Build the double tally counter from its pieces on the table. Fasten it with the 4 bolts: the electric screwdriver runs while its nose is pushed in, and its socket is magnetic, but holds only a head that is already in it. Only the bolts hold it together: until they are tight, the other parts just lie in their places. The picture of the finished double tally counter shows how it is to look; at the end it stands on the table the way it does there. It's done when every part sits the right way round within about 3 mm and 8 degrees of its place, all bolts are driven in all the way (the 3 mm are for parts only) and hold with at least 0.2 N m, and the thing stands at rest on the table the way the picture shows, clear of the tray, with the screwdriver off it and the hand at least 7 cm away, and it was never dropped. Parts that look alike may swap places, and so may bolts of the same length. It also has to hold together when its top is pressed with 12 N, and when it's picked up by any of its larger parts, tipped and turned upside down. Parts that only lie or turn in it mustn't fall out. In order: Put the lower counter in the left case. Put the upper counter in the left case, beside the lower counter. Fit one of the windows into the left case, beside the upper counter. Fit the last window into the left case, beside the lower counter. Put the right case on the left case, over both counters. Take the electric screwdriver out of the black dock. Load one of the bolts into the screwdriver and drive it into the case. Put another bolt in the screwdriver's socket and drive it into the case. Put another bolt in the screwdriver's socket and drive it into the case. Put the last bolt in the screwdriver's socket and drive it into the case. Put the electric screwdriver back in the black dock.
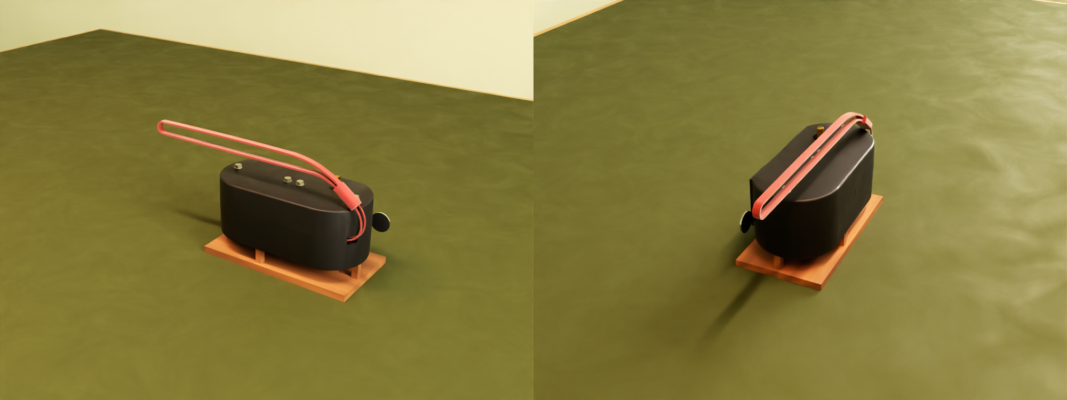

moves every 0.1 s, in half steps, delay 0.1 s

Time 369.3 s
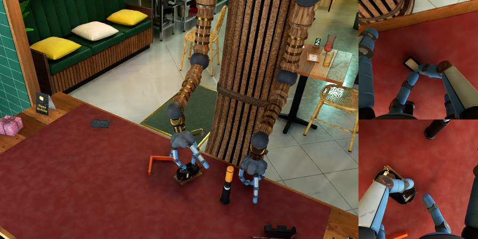C536 R523784550528590468424501435036t500472679i646500658m500528678r354500658e534699670 L603809546500600499600500507006t500513677i617500677m501488676r383500676e647699632

L501480502
L503482501
L503490501
hold
hold
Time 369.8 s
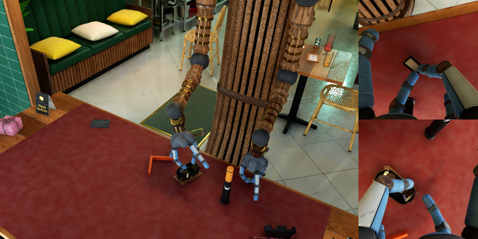C536 R523784550528590468424501435036t500472679i646500658m500528678r354500658e534699670 L604805546500600500600500507006t500513677i615500677m501488676r384500677e648699634

hold
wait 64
Rt500497500m500503500 L499496503
R496496505501506497500 L499486503
R491492508502512492500 L492476507501498502500
R484486512505522485500 L475470517502492508500
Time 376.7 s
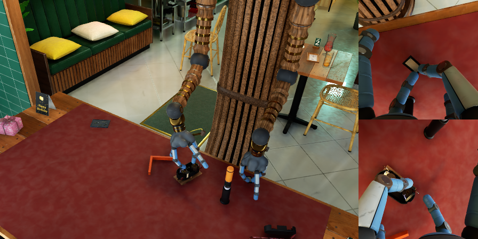C536 R522784551529590468422503438041t500469679i646500658m500530678r354500658e534699671 L603803546500600500600500507006t500513677i615500677m500488676r384500677e648699634

R479480515507534480500 L459468524505488516500
R474478520508542474500 L450474529507486519500
R470476524511548468500 L447480531509484520500
R466476525515552466500 L444480528510484522500
R464478521515552466500 L444478523510484522500
